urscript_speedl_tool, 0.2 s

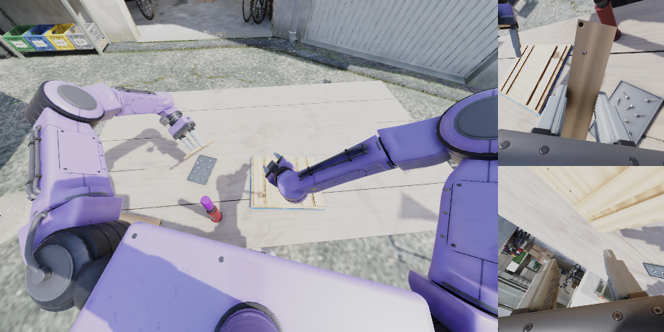R 92 563 346, -17 61 78, -61 56 -57, 58. L -211 550 411, 59 56 -58, -78 58 -22, 37. Base. Camera 1465, 0 86 51, 100 0 0

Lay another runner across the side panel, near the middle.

speedl(in_tool([0.003, -0.024, 0.003, 0.04, -0.62, -0.25]), a=5) # right
rq_move(98) # right
speedl(in_tool([0.011, -0.163, 0.108, 0.40, 0.30, -0.05]), a=5) # left
rq_move(181) # left
set_base([0.000, 0.000, 0.00])
